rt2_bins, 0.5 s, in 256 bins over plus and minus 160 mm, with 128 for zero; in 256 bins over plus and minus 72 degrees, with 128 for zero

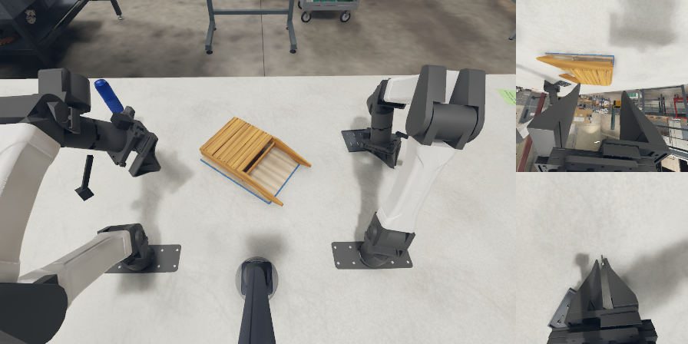R 338 -445 774, -26 -28 -93, -72 69 -1, 12. L 247 256 941, 45 -48 -75, 76 65 4, 70. Camera -90 -1 1392, 55 -1 -84, -2 -100 0

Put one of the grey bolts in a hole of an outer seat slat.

0 127 128 131 128 129 128 255 128 128 128 128 128 128 17
